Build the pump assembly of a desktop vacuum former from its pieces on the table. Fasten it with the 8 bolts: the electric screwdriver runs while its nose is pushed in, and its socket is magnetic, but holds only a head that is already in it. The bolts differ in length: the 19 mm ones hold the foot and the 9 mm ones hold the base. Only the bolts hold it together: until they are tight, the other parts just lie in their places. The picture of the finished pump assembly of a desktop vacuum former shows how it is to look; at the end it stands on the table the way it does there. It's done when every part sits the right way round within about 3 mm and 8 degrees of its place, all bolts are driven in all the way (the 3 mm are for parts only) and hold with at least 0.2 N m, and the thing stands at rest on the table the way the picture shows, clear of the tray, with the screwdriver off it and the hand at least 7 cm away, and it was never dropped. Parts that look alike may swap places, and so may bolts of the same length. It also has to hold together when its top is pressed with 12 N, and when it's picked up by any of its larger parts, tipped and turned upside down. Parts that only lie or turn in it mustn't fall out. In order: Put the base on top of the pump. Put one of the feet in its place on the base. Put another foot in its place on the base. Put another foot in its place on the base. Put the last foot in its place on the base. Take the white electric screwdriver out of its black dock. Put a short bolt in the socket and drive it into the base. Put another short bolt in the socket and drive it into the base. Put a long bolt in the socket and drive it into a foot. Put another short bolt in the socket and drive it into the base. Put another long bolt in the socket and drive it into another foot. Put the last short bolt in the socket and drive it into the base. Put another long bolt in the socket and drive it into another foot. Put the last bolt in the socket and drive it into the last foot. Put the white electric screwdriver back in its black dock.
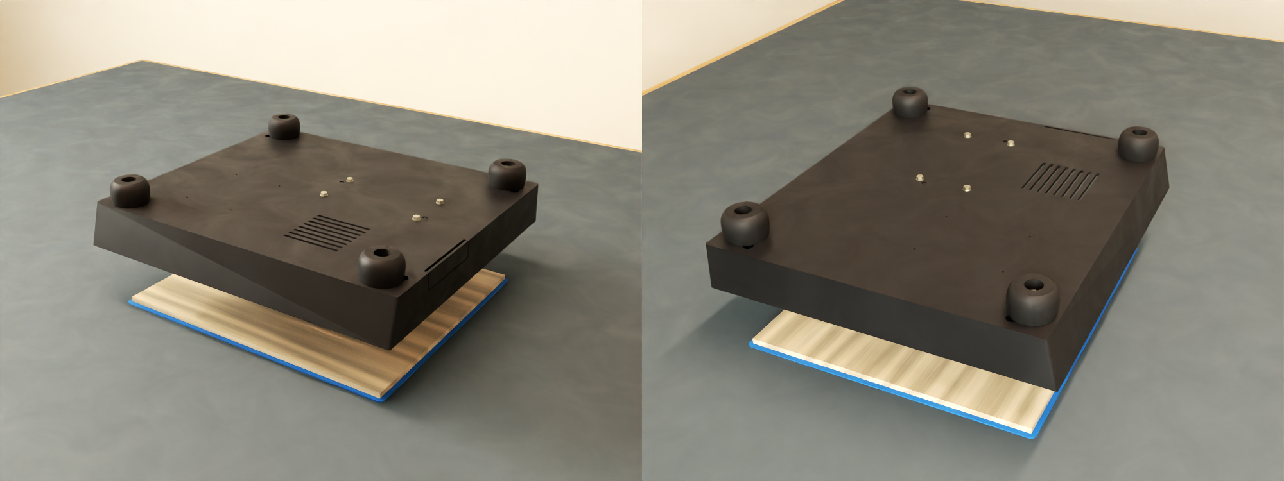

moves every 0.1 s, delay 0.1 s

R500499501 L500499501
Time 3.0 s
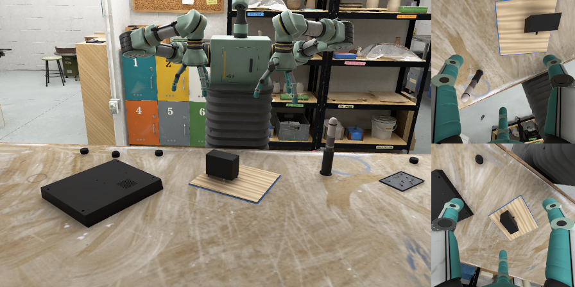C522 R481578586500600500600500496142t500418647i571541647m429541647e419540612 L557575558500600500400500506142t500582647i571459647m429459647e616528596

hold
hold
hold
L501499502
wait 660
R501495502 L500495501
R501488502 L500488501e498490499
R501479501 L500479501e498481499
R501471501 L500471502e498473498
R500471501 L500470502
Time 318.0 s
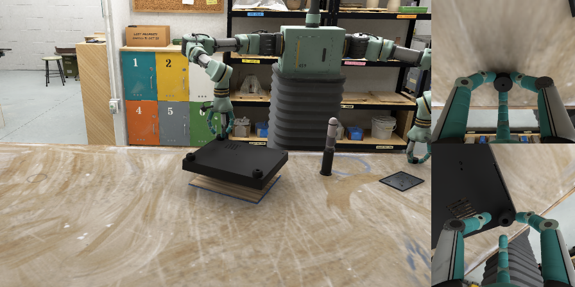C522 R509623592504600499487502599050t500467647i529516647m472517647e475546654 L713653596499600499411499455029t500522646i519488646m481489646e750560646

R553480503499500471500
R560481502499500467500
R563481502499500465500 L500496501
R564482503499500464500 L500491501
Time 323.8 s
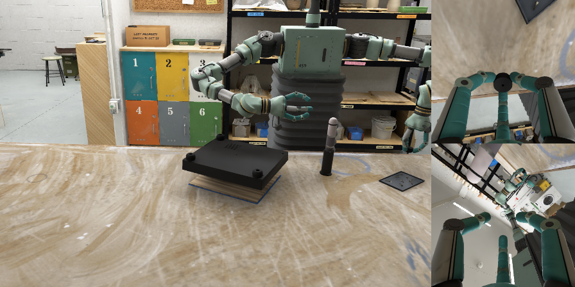C522 R593598594600501495505517598052t500466647i530517646m471517647e486581647 L704640596486599500411488456028t500522646i519488646m481489646e752556649

R504499501 L438470499500503529500
R505498501499499500500 L437469499500503529500
R506498501 L437469499500502530500
R507498501 L437470499499502530500
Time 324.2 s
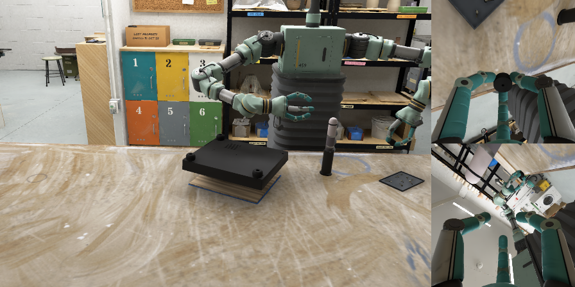C522 R594598594600501495505517598052t500466647i530517646m471517647e486581646 L685631595457590501417462459028t500522646i519488646m481489646e751557648

R507499501 L437470500499502530500e494511488
R508499501 L436471500499502530500m518508491
R508499501 L436470501499502530500
R507498501 L436470501499502530500
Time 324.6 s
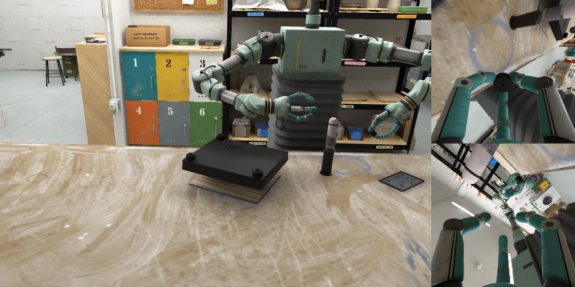C522 R597598594600501496504518598052t500466647i530517646m471517647e487583645 L662621595428569502435434461028t500522646i519488646m481488646e750560645

R507498501 L436470500498501530500i480511489
R506499501 L436471500498501530500t499485493
R506499501 L436471499498501530500t499485493
R505499501 L436471499498501530500t499485493
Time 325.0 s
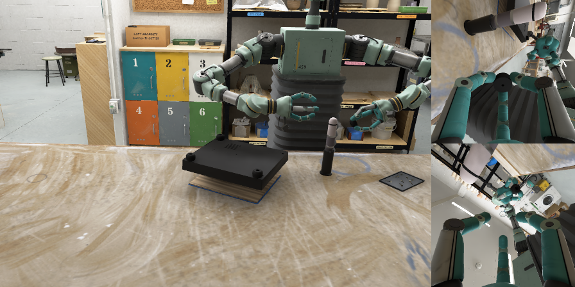C522 R599598594600501496504518598052t500466647i530517646m471517647e488584643 L644612595412547503456418463028t500522646i519488646m481488646e746568640

R505499501 L437471499498500530500t499486493
L442473500498500527500
R503499501 L449476500499500524500
L461482501499500518500t499486494i481512490m518509491
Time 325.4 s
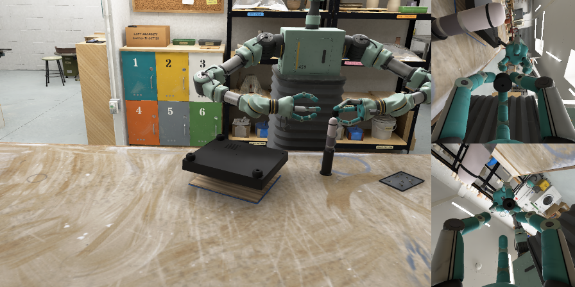C522 R600598594600501496504518598052t500466647i530517646m471517647e489584642 L622602594401513504486407465028t500521646i519487646m481488646e737583634

R502498501 L472487501499500513500t499486494
L485492501499499508500t499486494
L493496501
hold
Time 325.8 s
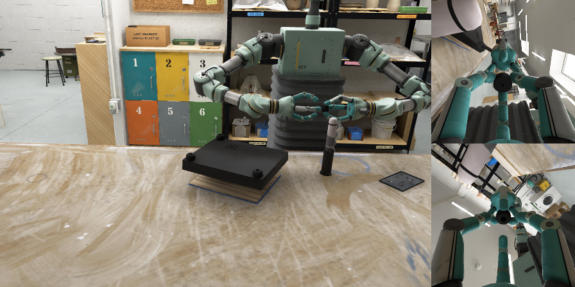C522 R601598594600501496504518598052t500466647i530517646m471517647e489584642 L613597594400499504499406466028t500521646i519488646m481488646e729593632

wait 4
Li480511489
hold
hold
L500498501
hold
hold
hold
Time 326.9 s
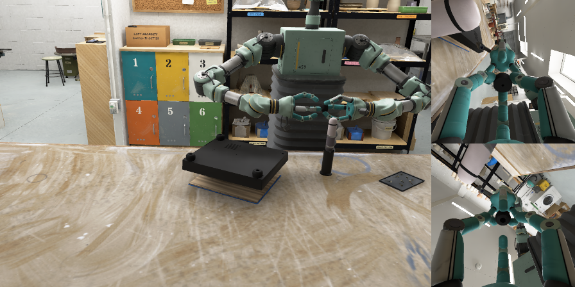C522 R601598594600501496504518598052t500466647i530517646m471517647e489584642 L612597594400498503500406466028t500521646i519487646m481488646e728594632

Lt499486493
Lt499486493
Lt499486494
Lt499486494
Lt499486494
Lt499486494
Lt499486494
Lt499486494
Lt499486494
Lt499486494m519508491
Lt499486494
Lt499486494
Lt499486494
Lt499486494
Lt499486494
Lt499486494
Lt499486494
Lt499486494
R502499501 Lt499486494
R506499502 Lt499486494m519509491
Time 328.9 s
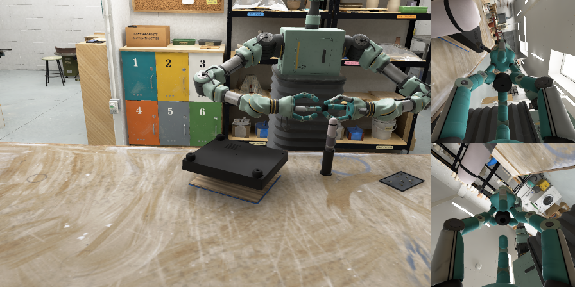C522 R601598594600501496504518598052t500466647i530517646m471517647e489584642 L612597594400498503500406466028t500521646i519487646m481488646e728594632

R512499502 Lt499486494
R517498502 Lt499486494
R519498501 Lt499486494
R517498500 Lt499486494
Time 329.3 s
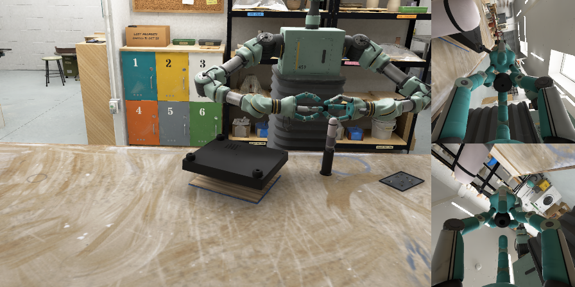C522 R604598594600501496504518598052t500466647i530517646m471517647e491585641 L612597594400498503500406466028t500521646i519487646m481488646e728594632

R512499500 Lt499486494
Lt499486494
Lt499486494
Lt499486494
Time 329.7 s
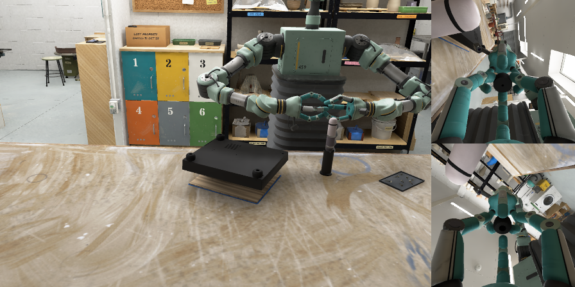C522 R608598594600501496504518598052t500466647i530517646m471517647e493586638 L613597594400498503500406466028t500521646i519487646m481488646e728594632

Rt500501500i499500500m501499500 Lt499486494
Rt500505500i496498500m505497500 Lt499486494
Lt499486494
Rt500505500i496498500m505497500 Lt499487494
Rt500505500i496498500m505497500 Lt499487494
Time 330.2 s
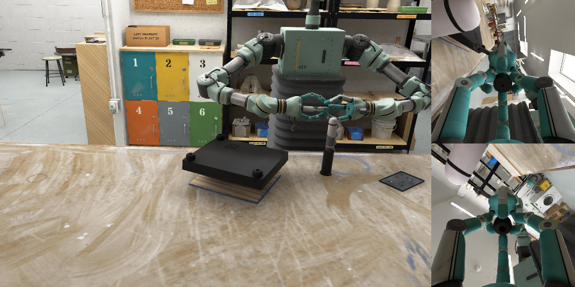C522 R608598594600501496504518598044t500471647i527515646m475515647e493586638 L613597594400498503500406466028t500521646i519487646m481488646e728594632

Rt500505500i496498500m505497500 Lt499487494
Rt500505500i496498500m505497500 Lt499486494
Rt500505500i496497500m505497500 Lt499486494
Rt500501500i496497500m501500499 Lt499487494
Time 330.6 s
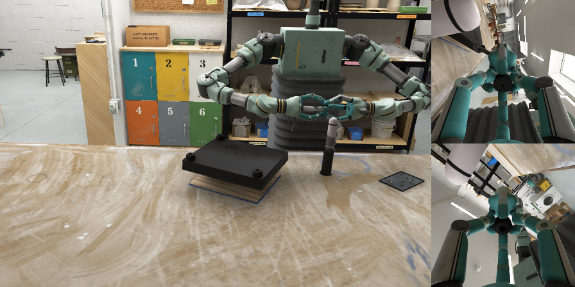C522 R608598594600501496504518598035t500475647i523513646m479512647e493586638 L613597594400498503500406466028t500521646i519487646m481488646e728594632

Rt500500499i496497500 Lt499487494
Ri496498500 Lt499487494
Rt500507498i496498498m508495497 Lt499487494
Rt500513496i489494495m516491494 Lt499487494
Rt500518493i483490490m522487489 Lt499487494
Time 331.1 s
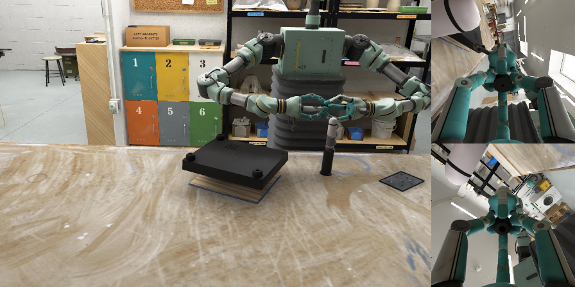C522 R608598594600501496504518598030t500476647i519511647m479512647e493586638 L612597594400498503500406466028t500521646i519487646m481488646e728594632

Ri482490490 Lt499487494
Lt499487494
Lt499487494
Lt499487494m519509490
Lt499487494
Rm520487489 Lt499487494
Lt499487494
Lt499487494
Lt499487494
Lt499487494
Lt499487494
Lt499487494
Lt499487494
Lt499487494
Lt499487494
Lt499487494
Rm520486489 Lt499487494
Lt499487494
Lt499487494
Lt499487494
Lt499487494
Lt499487494
Lt499487494
Lt499487494
Lt499487494
Lt499487494
Lt499488495i481511490m518509491
Lt499494498i491505496m509504497
Lt500501500i500500501m500500501
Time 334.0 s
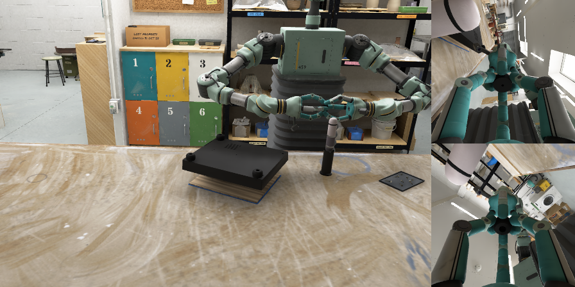C522 R608598594600501496504518598028t500478647i518511646m480512647e493586638 L612597594400498503501406466028t500521646i519487646m481488646e728594632

Lt500502500i501499500m499499500
Lt500503500i502499500m498499500
Lt500503500i503498499m497498499
Lt500508500i508496499m492496499
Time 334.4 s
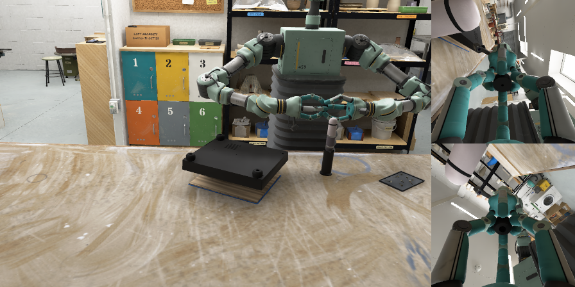C522 R608598594600501496504518598028t500478647i518511646m480511647e493586638 L613597594400498503500406466033t500524646i521486647m479487647e729594633

Lt500508500i508497500
Lt500507500
Rm519486490
hold
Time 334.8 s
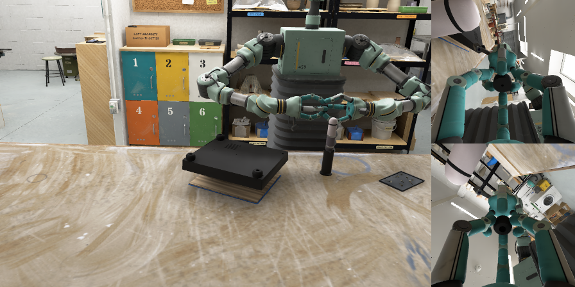C522 R608598594600501496504518598028t500478647i518511646m480511647e493586638 L613597594400498503500406466050t500533646i528483646m471483646e728594632

hold
Rm520486489
R497498501 L503499501
R493498502 L507499501i500501500
R487499501500500501500e493491505 L516500500t500498500i497502499m502502500
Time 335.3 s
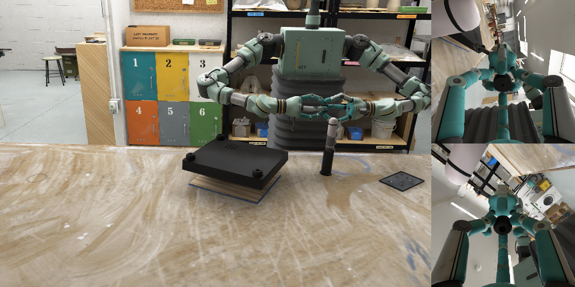C522 R608598594600501496504518598028t500478647i518511646m480511647e493586638 L613597594400498503500406466051t500534646i529483647m471483646e729594633

R481500499500500503500 L526500500t500494498i491505497m508505498
R477502494500500510500 L535498500500500494500t500489497i485508495m514509496
R475506488501500519500t499516493 L540496501501500485500t500502501i502499501m499499501
R472508481501500527500t499516493 L540492501502500476500t500505502
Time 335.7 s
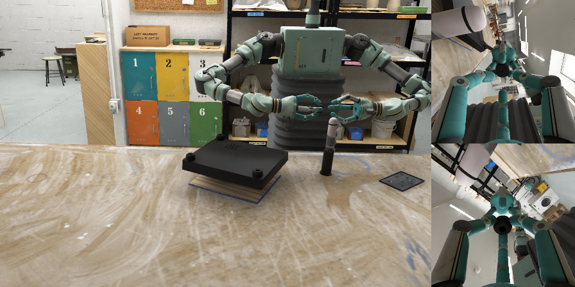C522 R602599593600506496503518598028t500478647i518511646m480511647e490582640 L621598594400501503498406466032t500526644i519489643m480488644e732592636

R470511476501500533500t499516493 L537490502502500469500
R467512473501500537500t499516493 L535489501502500465500m496498501
R467513473501500539500t499516493 L534489501502499463500
R467513472501500540500t499516493 L534489501502498462500e508433492
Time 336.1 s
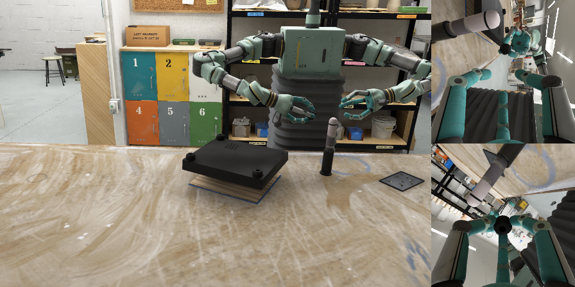C522 R593604586592540497497516599028t500478647i518511646m480511647e488563634 L632596594406533504468412464048t500533647i528484646m472484647e742572636

R467513472501500540500t499516493 L534489501502497462500
R468513472501500540500t499516493i483490491m520487489 L534488500502497462500
R468514472501501540500t499516493 L533489500502496461500
R468514471501501540500t499516493e546452470 L532490500501496461500
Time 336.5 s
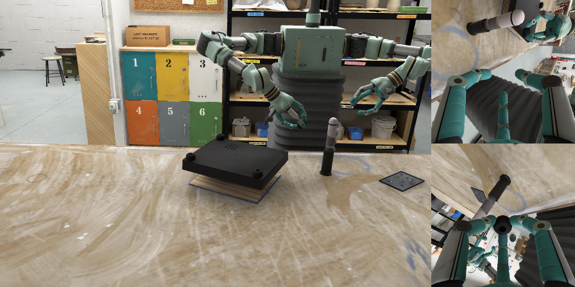C522 R582610577567574498490512599028t500478647i518511646m480511647e494541625 L643594594426568503437433462049t500533647i528484646m472484647e744552634

R468514471500500540500t499516493e548466471 L531490501500496461500e482454480
R468514472501500540500t499516493e548481471 L531490502500496462500
R470514473501500539500t499516493e549491470 L531489502500496462500
R474518476501500534500t499516493e545502472 L528490502500497464500
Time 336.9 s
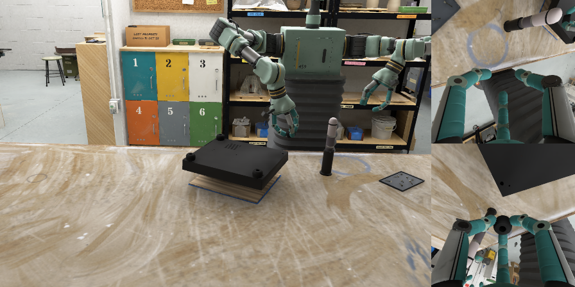C522 R571615567530595499487505599028t500478647i518511646m480511647e508528616 L654592594460592501417464458049t500533647i528484646m472484647e740538629

R481524482500500527500t499516493e537514476 L525492501500497468500
R489526489500500518500t499516493 L519494501500498475500
R495524496t499516493e514524488 L513495501500498482500
R498516499t499516493 L508496502500499488500
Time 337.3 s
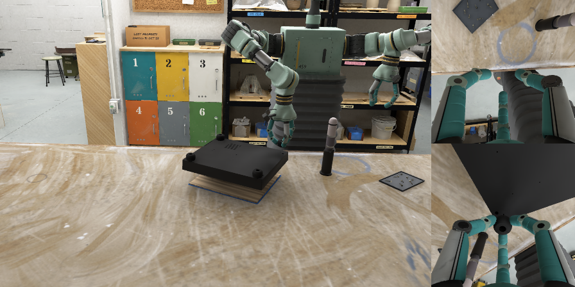C522 R564623561502600499486501599028t500478647i518511646m480511647e519529609 L663590594492600500411493455049t500533647i528484646m472484647e732526623

Rt499516493
Rt499516493 L501498502
Rt499516493
Rt499516493
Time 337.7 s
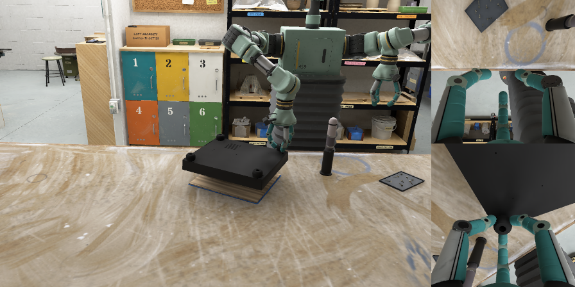C522 R563626561500600499486501599028t500478647i518511646m480511647e520533608 L665590594500600500411500454049t500533647i528484646m472484647e729523622

Rt499516493
Rt499516493
Rt499516493
Rt499516493
Rt499516493
Rt499516493
Rt499516493
Rt499516493
Rt499516493i484490491
Rt499516493m521488489
Rt499516493
Rt499516493
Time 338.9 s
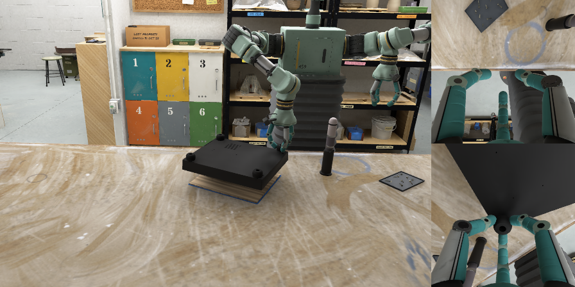C522 R563626561500600499486501599028t500478647i518510646m480511647e520534608 L665590594500600500411500455049t500533647i528484646m472484647e729523621

Rt499516493
Rt499516493
Rt499516493
Rt499516493
Rt499516493
Rt499516493
Rt499517493m520487489
Rt499517493
Rt499516493
Rt499516492
Rt499516492
Rt499516493
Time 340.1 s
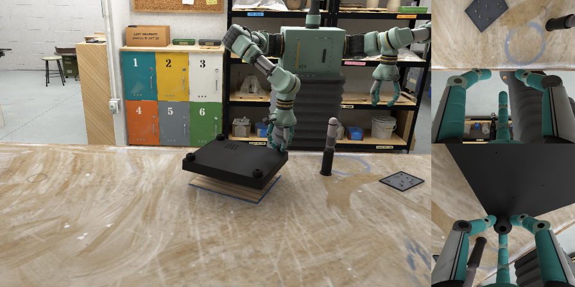C522 R563626561500600499486501599028t500478647i519510646m480511647e520534608 L665590594500600500411500455049t500533647i528484646m472484647e729523621

Rt499516493
Rt499516493
Rt499516493
Rt499516493
Rt499516493
Rt499516493
Rt499516493
Rt499516493
R499500502t499516493
R499501502498500499500t499516493
R498503503497500499500t499516493
R499505503497500499500t499516493i483491491
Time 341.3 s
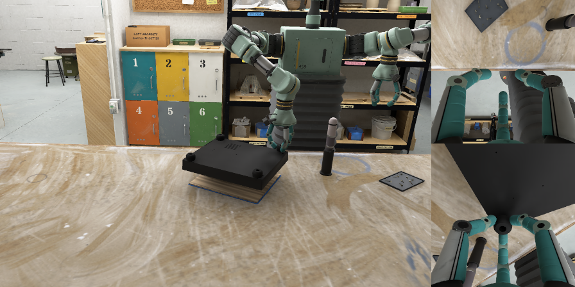C522 R563627561500600498486502599028t500478646i519510646m480511647e520534608 L665590594500600500411500455049t500533647i528484646m472484647e729523621

R499505502t499516493
Rt499516493
Rt499516493
Rt499516493
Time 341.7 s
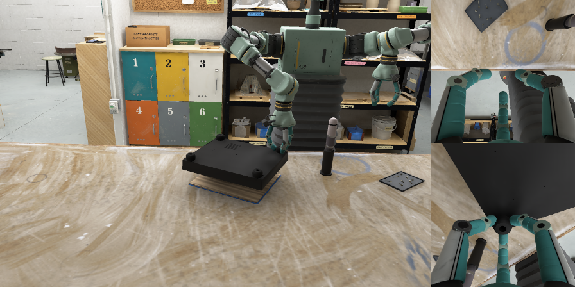C522 R563628561501600496486504599028t500478646i518511646m480511647e519535608 L665590594500600500411500455049t500533647i528484646m472484647e729523621

Rt499516493
Rt499516493
Rt499516493m520488489
Rt499516493i484491491
Rt499516493
Rt499516493
Rt499516493
Rt499516493
Rt499516493
Rt499516493
Rt499516493
Rt499516493
Rt499516493
Rt499516493
Rt499516493
Rt499516493
Rt499516493i484491492
Rt499516493
Rt499516493m520487489
Rt499516493
Rt499516493
Rt499516493
Rt499516493
Rt499516493
Rt499516493
Rt499516493
Rt499516493
Rt499516493
Rt499516493
Rt499516493
Rt499516493
Rt499516493
Rt499516493
Rt499516493
Rt499516493
Rt499516493
Rt499516493
Rt499516493
Rt499516493
Rt499516493
Rt499516493
Rt499516493
Rt499516493
Rt499516493
Rt499516493
Rt499516493
Rt499516493
Rt499516493
Rt499516493
Rt499516493
Rt499516493
Rt499516493
Rt499516493
Rt499516493
Rt499516493
Rt499516493
Rt499516493
Rt499516493
Rt499516493
Rt499516493
Rt499516493
Rt499516493
Rt499516493i484492492
Rt499516493
Rt499516493
Rt499516493
Rt499516493
Rt499516493
Rt499516493
Rt499516493
Rt499516493
Rt499516493
Rt499516493
Rt499516493
Rt499516493
Rt499516493
Rt499516493
Rt499516493
Rt499516493
Rt499516493i484491492
Rt499516493
Rt499516493
Rt499516493
Rt499516493
Rt499516493
Rt499516493
Rt499516493
Rt499516493
Rt499516493
Rt499516493
Rt499516493
Rt499516493
Rt499516493
Rt499514494i486492493m518489490
Rt499506497i493496497m509495496
Rt500499500i501500500m499500500
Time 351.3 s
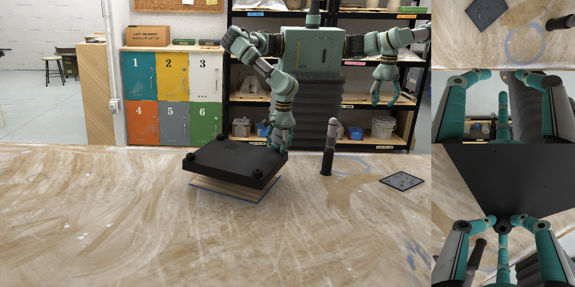C522 R563628561501600496486504599028t500478646i519511646m480511647e519535608 L665590594500600500411500455049t500533647i528484646m472484647e729523621

Rt500498500i501501500m498501500
Rt500497500i502502500m498501500
Rt500497500i503502500m497502500
Rt500493500i507504500m493504500
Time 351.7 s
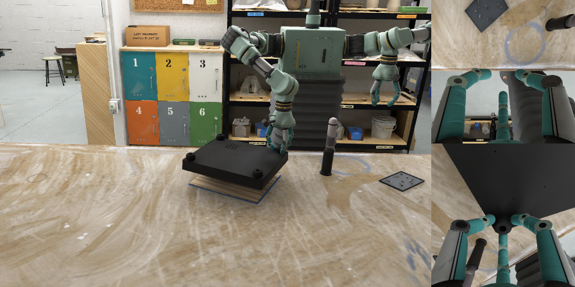C522 R563628561501600496486504599033t500475647i521512646m478513647e519535608 L665590594500600500411500455049t500533647i528484646m472484647e729523621

Rm494503499
hold
Rm499501500
hold
hold
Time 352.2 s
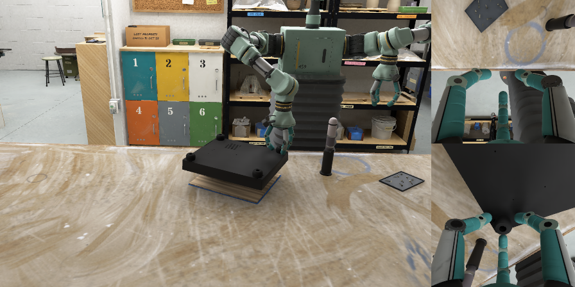C522 R563628561501600496486504599048t500468647i527516646m472516647e519535608 L665590594500600500411500455049t500533647i528484646m472484647e729523621

Ri500500501
R500495501
R500491501t500498500i501501501m499500500
R501481501t500493500i506504500m494503500
R502471502t500493500
R510460503
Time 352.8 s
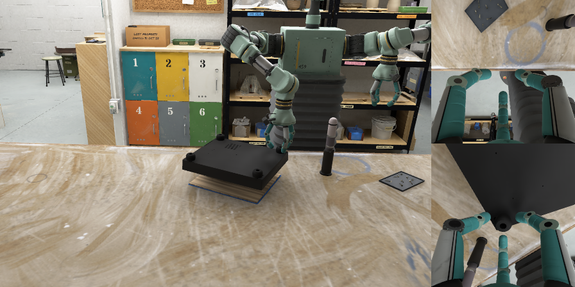C522 R563625561501600497486504599055t500464647i530518647m470518647e519533609 L665590594500600500411500455049t500533647i528484646m472484647e729523621

R520452505
R532449506i501500500
R542449507501500501500
R550454508
